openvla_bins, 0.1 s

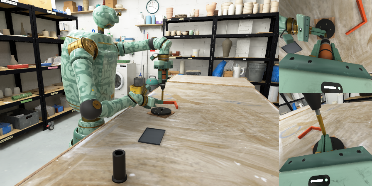R 131 55 1123, 82 10 56, 54 20 -82, 2. L 142 -75 1099, 0 97 23, 82 -13 55, 32. Base. Camera 385, 0 -97 -23

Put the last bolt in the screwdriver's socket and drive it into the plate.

128 128 128 128 128 128 1 128 126 128 128 128 128 51 128 128 128
